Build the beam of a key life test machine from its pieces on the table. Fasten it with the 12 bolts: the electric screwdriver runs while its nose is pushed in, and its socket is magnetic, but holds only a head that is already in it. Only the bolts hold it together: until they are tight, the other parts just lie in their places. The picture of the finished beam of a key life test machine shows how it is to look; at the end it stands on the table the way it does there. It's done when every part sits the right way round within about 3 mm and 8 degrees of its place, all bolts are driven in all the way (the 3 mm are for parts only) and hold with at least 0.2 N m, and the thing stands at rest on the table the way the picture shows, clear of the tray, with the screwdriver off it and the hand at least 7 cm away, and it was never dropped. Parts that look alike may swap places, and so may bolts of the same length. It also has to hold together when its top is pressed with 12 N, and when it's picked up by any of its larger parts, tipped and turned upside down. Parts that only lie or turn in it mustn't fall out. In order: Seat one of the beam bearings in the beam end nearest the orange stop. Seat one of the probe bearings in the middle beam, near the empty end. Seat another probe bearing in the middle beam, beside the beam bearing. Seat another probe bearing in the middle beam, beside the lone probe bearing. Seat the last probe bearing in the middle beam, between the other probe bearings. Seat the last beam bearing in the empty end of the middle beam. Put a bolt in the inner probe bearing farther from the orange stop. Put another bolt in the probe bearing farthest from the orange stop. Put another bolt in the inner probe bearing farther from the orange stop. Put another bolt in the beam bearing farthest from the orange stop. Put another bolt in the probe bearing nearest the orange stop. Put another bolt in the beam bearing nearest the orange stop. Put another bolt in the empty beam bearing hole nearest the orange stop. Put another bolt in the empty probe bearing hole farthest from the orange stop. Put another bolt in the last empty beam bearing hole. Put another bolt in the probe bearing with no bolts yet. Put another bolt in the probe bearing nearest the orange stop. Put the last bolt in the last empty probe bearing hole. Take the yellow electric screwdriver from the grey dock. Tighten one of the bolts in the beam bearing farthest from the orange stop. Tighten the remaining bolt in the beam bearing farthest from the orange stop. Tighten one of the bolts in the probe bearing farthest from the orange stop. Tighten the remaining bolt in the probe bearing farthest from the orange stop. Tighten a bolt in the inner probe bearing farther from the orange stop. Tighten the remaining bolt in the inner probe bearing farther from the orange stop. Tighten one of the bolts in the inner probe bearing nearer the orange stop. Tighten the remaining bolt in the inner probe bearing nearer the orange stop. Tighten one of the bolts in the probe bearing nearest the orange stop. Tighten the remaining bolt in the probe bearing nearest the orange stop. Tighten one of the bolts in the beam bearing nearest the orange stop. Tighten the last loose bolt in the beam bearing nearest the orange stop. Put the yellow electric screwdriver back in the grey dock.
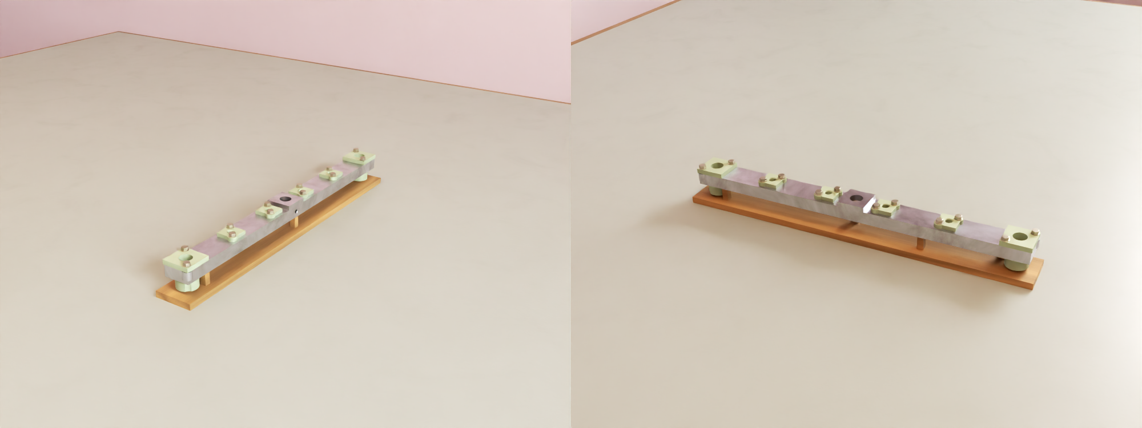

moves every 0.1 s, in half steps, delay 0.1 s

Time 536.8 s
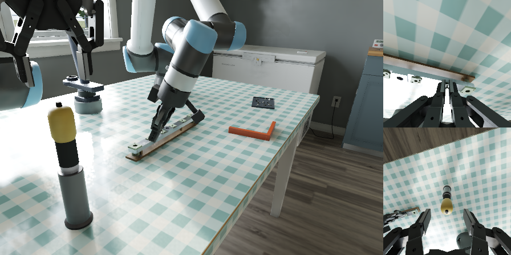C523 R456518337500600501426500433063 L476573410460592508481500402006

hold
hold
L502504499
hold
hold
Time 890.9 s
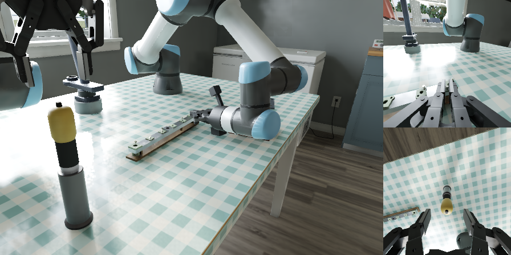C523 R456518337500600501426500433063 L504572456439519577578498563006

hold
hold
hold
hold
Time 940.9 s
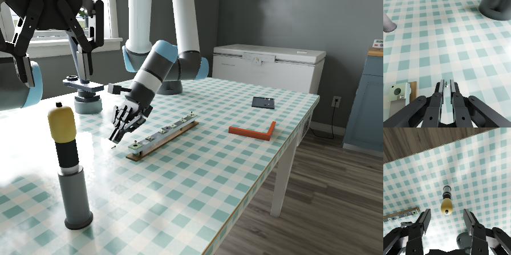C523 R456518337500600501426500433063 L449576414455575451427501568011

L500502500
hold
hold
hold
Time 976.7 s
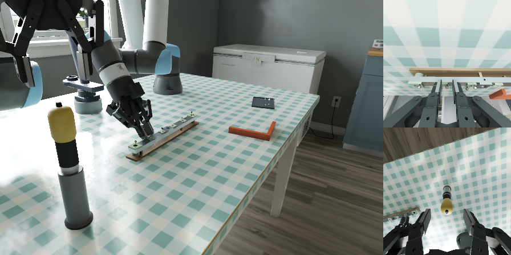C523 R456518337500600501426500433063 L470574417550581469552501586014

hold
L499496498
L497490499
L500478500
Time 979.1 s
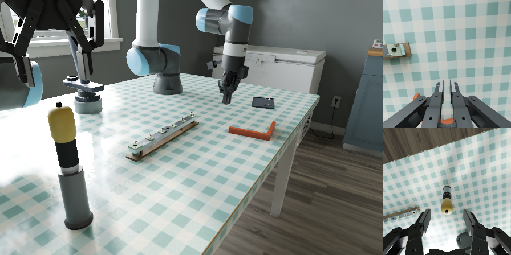C523 R456518337500600501426500433063 L535565476492599507560499580011

L576502565519504519500
L576500565518504517500
L579500566517502520500
L581500569517502520500
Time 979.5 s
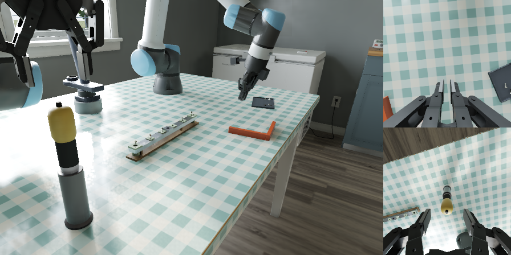C523 R456518337500600501426500433063 L552565491478596519563499578011

L580500570517504520500
L578498571517504520500
L576500573517504520500
L565506563515504517500
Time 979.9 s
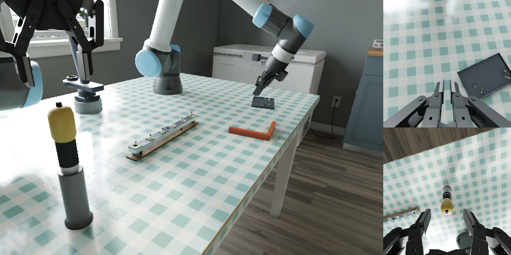C523 R456518337500600501426500433063 L569565507464588530564500577011

L553514547514504515500
L536526527511502510500
L518538514
L504540507
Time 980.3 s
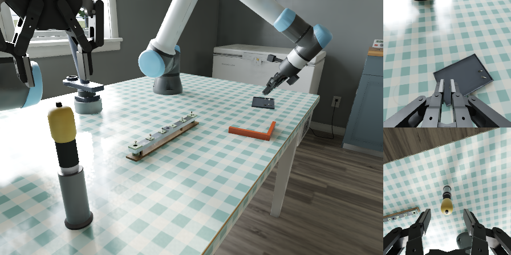C523 R456518337500600501426500433063 L581569518455580538565501576011

L499534503
L500520500
L499508498
L502502499
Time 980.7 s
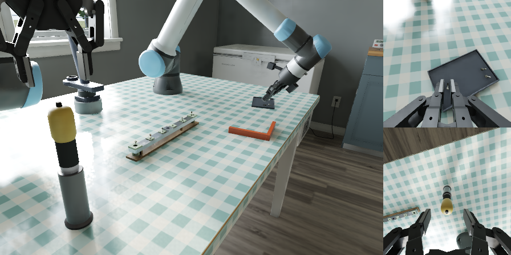C523 R456518337500600501426500433063 L581575518455580539566500576011

hold
L500500500
hold
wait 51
L500504500
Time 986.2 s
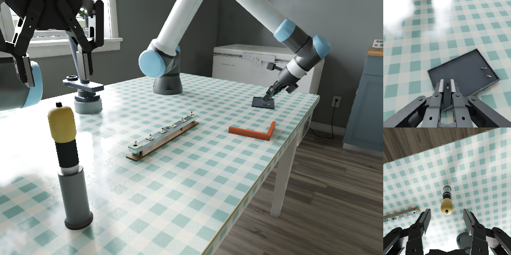C523 R456518337500600501426500433063 L581575518455580539566500575011

L501510502
L501512502
L503512501
L502510499
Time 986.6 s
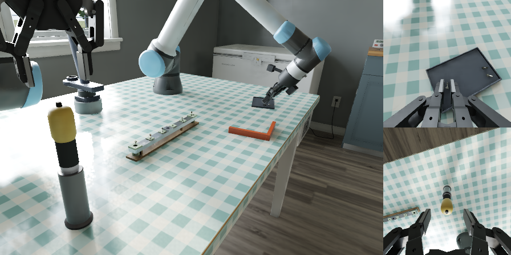C523 R456518337500600501426500433063 L582577518455580539566500575011

L500508500
L500506500
L500506500
L499504498
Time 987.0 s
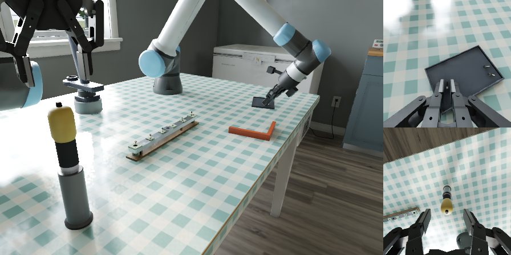C523 R456518337500600501426500433063 L582579518455580539566500575011

L499504498
L500506500
L500500500
hold
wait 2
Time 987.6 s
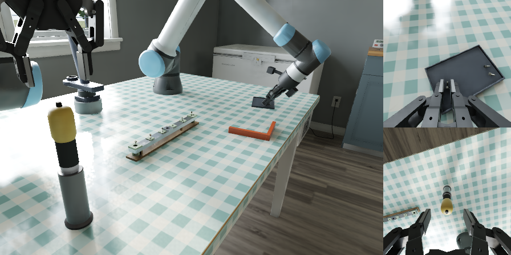C523 R456518337500600501426500433063 L582579518455580539566500575011

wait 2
L500500500500500500494
L500500500500500500494
L500500500500500500493
hold
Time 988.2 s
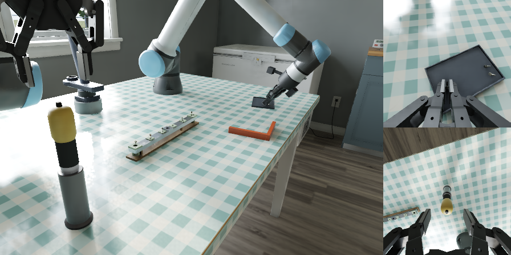C523 R456518337500600501426500433063 L582579518455580539566500575006

hold
L500496500
L500490500
L501484502
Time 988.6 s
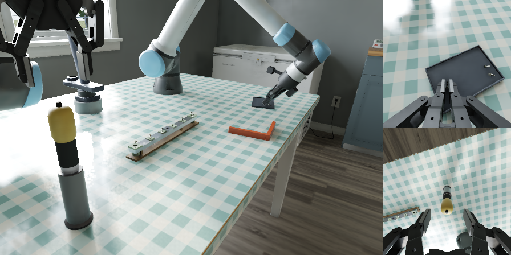C523 R456518337500600501426500433063 L582578518455580539566500575006

L501484502
hold
hold
hold
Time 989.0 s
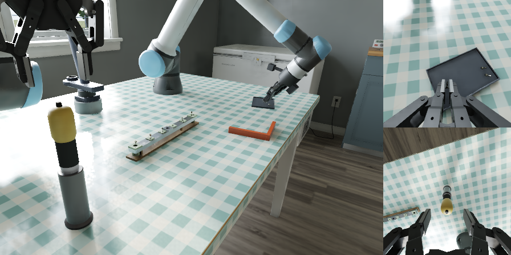C523 R456518337500600501426500433063 L582576518455580539566500575006

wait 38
L499498498
L496490498
L495480496
L491466489498504501500
L483458480496508505500
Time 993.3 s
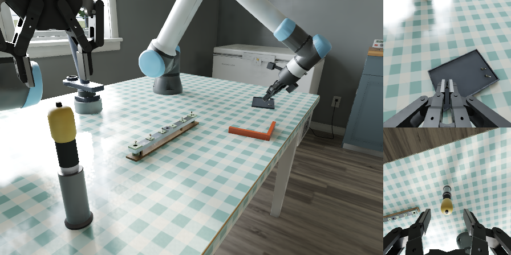C523 R456518337500600501426500433063 L581574518455580539566500575006

L466464465490516511500
L452478450485526517500
L441490433478536521500
L433496424473542524500
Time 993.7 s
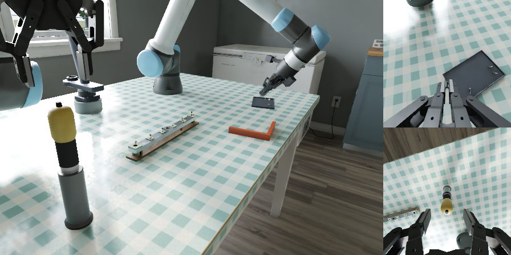C523 R456518337500600501426500433063 L574567510455580539575510566006

L429496421473544524500
L430496426473542524500
L431498428471542525500
L431500423471542525500
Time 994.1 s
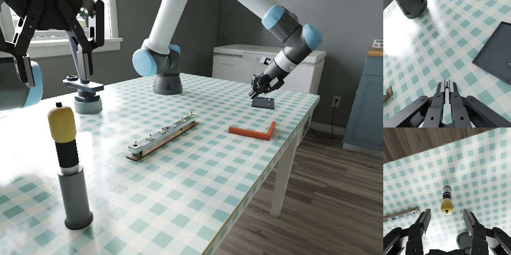C523 R456518337500600501426500433063 L559565494453579539587535534006

L431496423473542524500
L431494423473542524500
L431494423471542525500
L431496423471542525500
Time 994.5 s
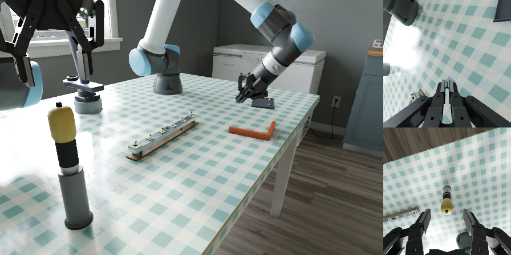C523 R456518337500600500426500433063 L543565477452579538584554495006

L431498423473542524500
L431502420474542526500
L434502421474542526500
L435500423473542524500
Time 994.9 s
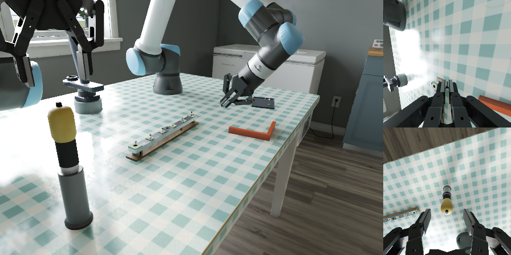C523 R456518337500600500426500433063 L528564459450577539564563457006

L433500424471542525500
L432500425471542525500
L431498428473542524500
L433494427473542524500
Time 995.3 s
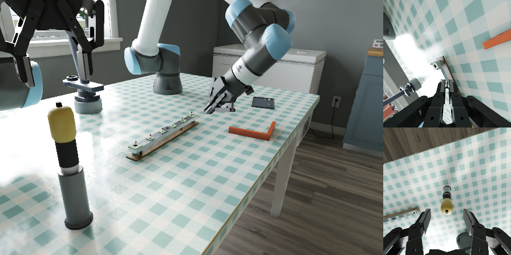C523 R456518337500600500426500433063 L513564442449576540533560427006

L432492425473542524500
L432492425473542524500
L431496428474542526500
L430500426474542526500
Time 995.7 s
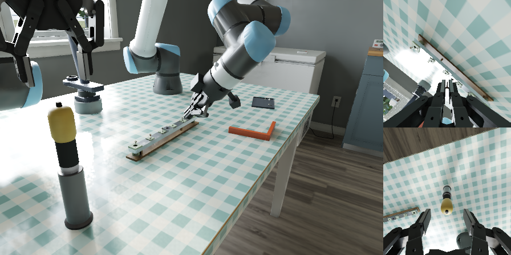C523 R456518337500600500426500433063 L497562426449575542496546411006

L430500426473542524500
L432498425473542524500
L434500426473542524500
L439504432475540525500
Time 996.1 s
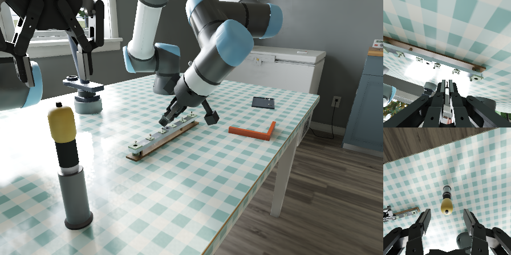C523 R456518337500600500426500433063 L480562407450575544454520413006

L448510443479532520500
L460518455485522514500
L477524474491512508500
L489528490
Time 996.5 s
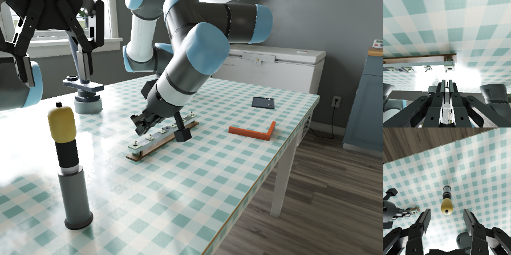C523 R456518337500600500426500433063 L470563396450574545436503423006

L499528498
L501524502
L501516502
L500508500
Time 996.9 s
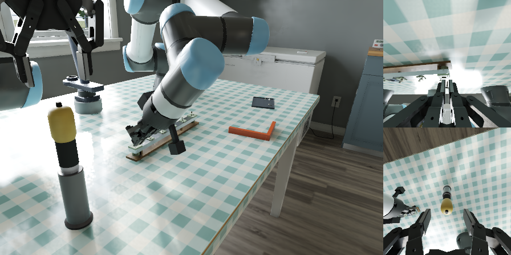C523 R456518337500600501426500433063 L469569395450574544434500425006

hold
hold
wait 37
L502502499
L502504499
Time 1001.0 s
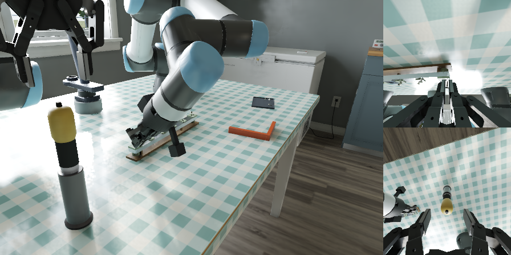C523 R456518337500600501426500433063 L469570395450574544434500425006

L499506498
L499506498
L500506500
L500504500
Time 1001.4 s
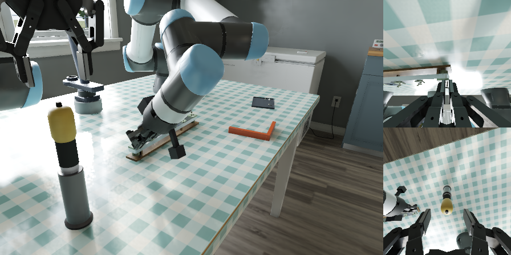C523 R456518337500600501426500433063 L469572395450574544434500425006

L498504501
L498506501
L500506500
L500506500
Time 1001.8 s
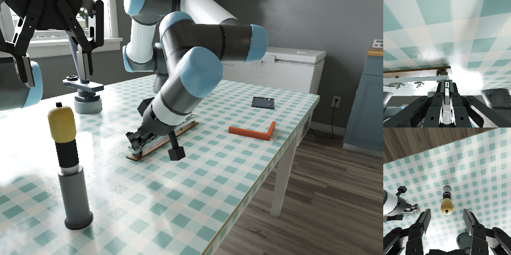C523 R456518337500600501426500433063 L469573395450574544434500425006

L499504498
hold
hold
L500502500
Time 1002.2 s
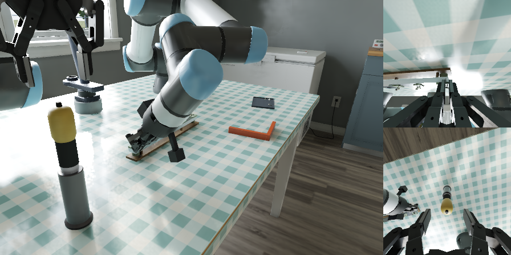C523 R456518337500600501426500433063 L468573395450574544434501425006

hold
L500506500
L500508500
L500500500
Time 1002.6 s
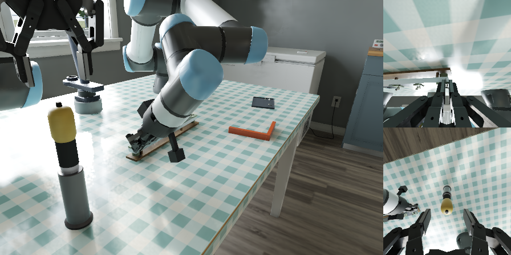C523 R456518337500600501426500433063 L468573395449574544434500425006

hold
hold
hold
hold
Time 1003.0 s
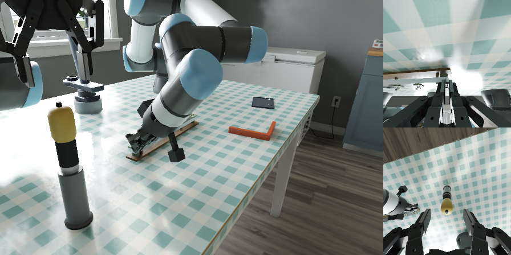C523 R456518337500600501426500433063 L468573395450574544434500425006

hold
hold
hold
hold
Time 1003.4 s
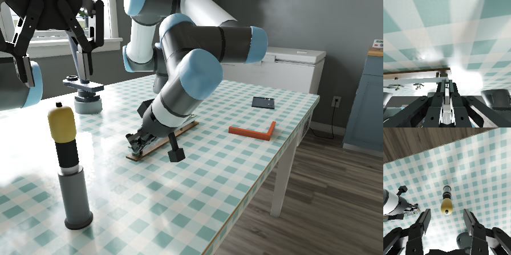C523 R456518337500600501426500433063 L468573395450574544434500425006

hold
hold
hold
hold
